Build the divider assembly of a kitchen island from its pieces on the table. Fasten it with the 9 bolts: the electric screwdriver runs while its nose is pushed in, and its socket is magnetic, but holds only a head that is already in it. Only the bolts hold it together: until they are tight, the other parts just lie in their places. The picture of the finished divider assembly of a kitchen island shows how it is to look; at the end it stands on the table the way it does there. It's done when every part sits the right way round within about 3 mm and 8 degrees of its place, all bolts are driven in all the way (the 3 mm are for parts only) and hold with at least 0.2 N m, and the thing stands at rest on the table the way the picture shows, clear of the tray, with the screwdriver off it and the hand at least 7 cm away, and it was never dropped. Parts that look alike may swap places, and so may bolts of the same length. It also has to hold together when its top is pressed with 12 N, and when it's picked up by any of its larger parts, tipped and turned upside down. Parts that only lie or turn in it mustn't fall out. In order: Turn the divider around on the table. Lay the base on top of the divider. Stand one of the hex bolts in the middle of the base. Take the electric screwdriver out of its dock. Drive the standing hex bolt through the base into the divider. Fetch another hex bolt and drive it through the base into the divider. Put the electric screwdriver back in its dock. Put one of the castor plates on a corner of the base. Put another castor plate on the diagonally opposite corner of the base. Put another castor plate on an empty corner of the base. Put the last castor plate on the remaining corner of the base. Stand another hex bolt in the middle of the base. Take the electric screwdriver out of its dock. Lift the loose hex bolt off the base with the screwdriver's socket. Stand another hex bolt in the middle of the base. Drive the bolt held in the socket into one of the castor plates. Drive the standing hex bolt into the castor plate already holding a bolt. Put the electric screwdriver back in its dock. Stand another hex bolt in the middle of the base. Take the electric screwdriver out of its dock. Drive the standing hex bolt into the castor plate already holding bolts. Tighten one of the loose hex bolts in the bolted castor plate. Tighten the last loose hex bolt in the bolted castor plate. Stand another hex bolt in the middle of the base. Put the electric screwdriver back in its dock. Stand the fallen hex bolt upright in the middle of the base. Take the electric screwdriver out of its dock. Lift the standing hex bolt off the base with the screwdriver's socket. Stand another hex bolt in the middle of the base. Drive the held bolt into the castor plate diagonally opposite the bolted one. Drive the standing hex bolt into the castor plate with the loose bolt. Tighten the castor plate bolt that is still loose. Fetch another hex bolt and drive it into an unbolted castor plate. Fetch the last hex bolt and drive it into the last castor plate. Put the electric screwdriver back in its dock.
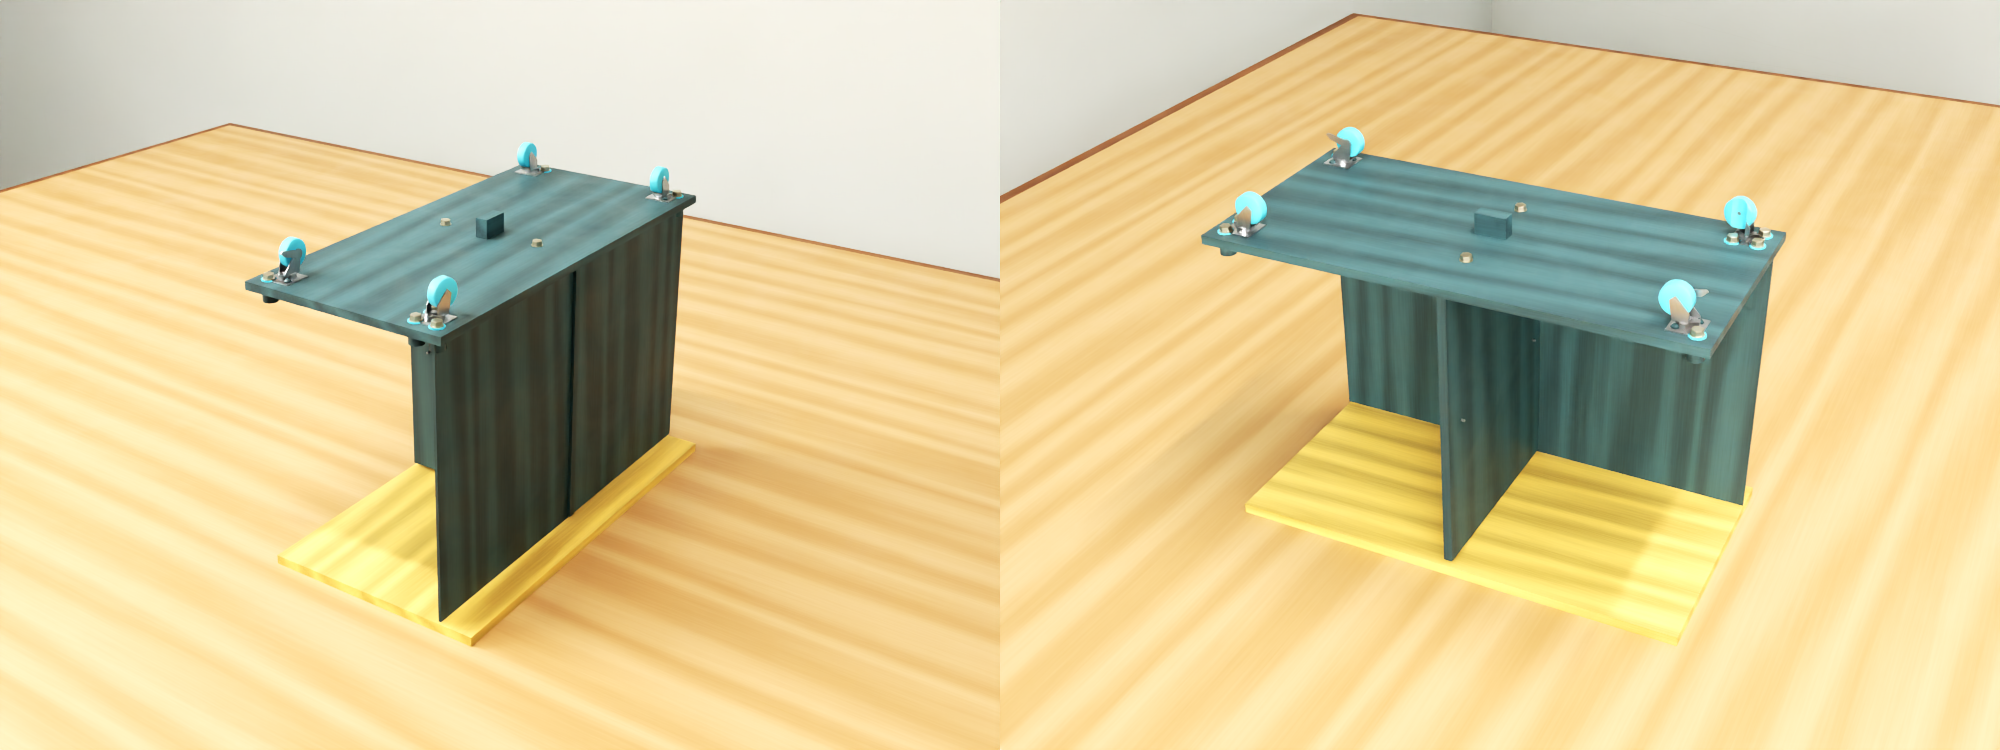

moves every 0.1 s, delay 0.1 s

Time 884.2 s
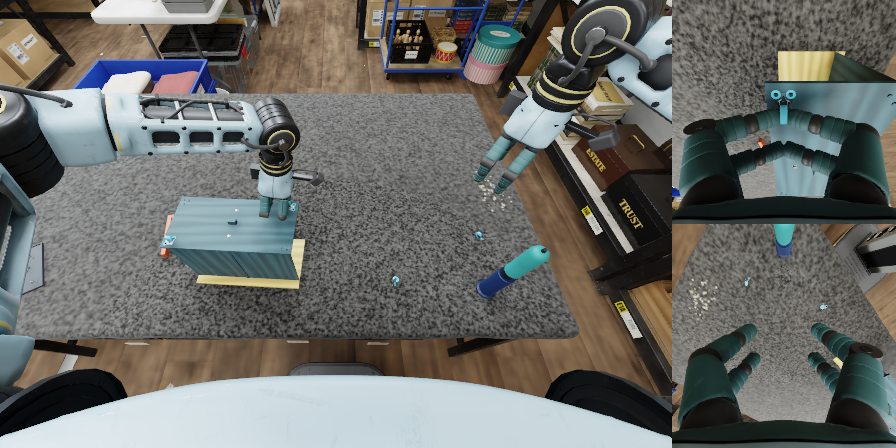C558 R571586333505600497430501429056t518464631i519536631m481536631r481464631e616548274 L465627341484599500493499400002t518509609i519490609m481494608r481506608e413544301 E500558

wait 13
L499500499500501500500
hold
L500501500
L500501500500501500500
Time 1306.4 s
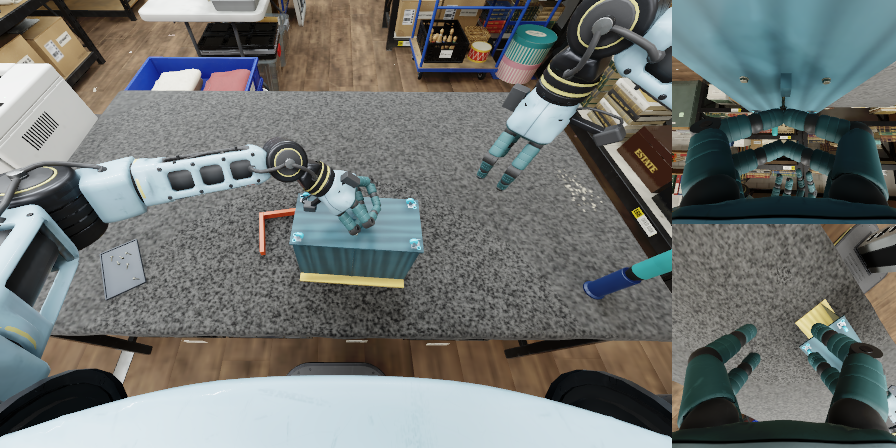C558 R571584333505600497430501429056t518464631i519536631m481536631r481464631e616547274 L521617329575566495506500600000t519505609i519493609m481494609r481506609e410567297 E500558

L497500499501500510500
L496500500
hold
hold
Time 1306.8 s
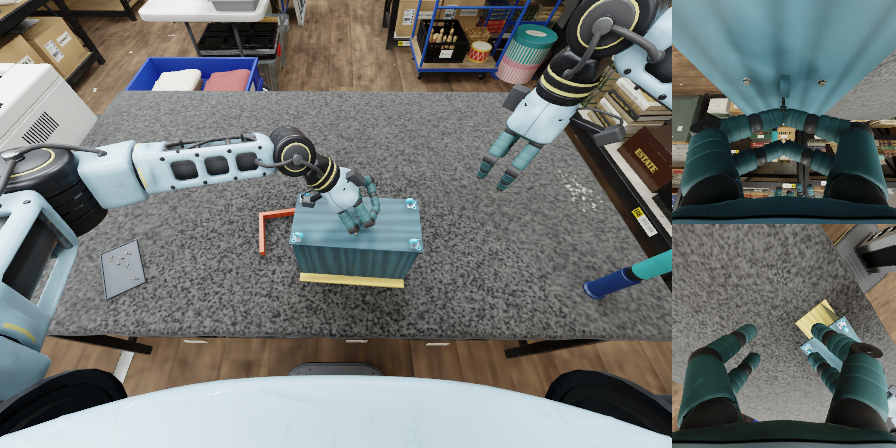C558 R570584333505600497430501429056t518464631i519536631m481536631r481464631e616547274 L520617330568573496506500600000t519505609i519493609m481494609r481506609e412562299 E500558

hold
L500499499
hold
hold
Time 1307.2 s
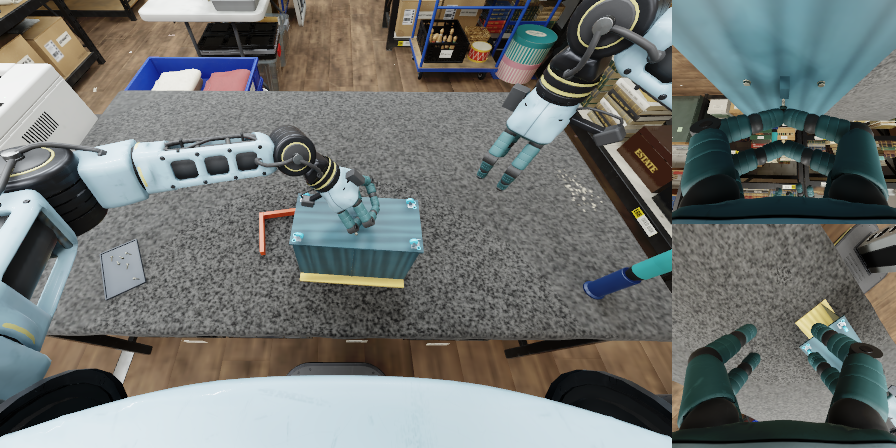C558 R570584333505600497430501429056t518464631i519536631m481536631r481464631e616547274 L520617330568574496506500600000t519505609i519493609m481494609r481506609e413562299 E500558

L500500499
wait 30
L499500499
L498501499
L498502499
L499502499
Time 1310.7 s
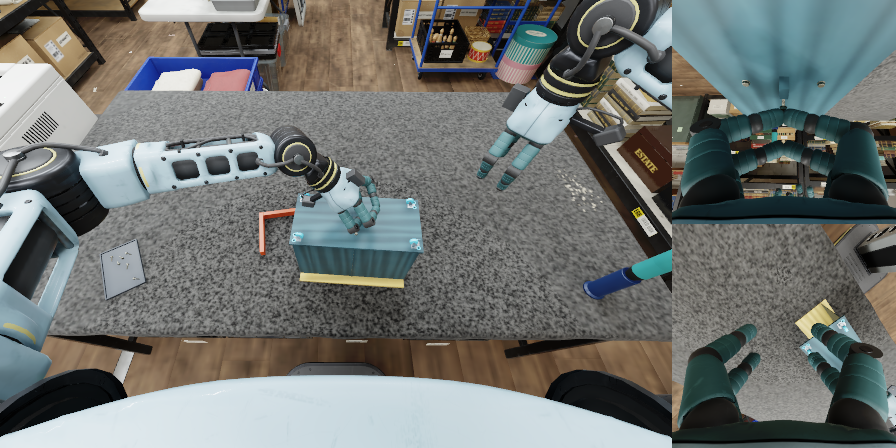C558 R570584333505600497430501429056t518464631i519536631m481536631r481464631e616547274 L520618330568574496506500600000t519505609i519493609m481494609r481506609e413562300 E500558

L499502499
L499502499
L499502499
L499502499
